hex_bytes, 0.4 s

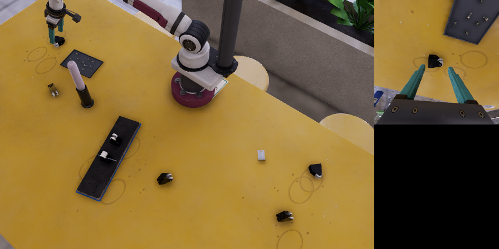R -538 1057 1075, -31 95 10, -31 0 -95, 60. Camera 1875, 0 85 52, 100 0 0

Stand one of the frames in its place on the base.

7FF7EE82F8017FC80E400
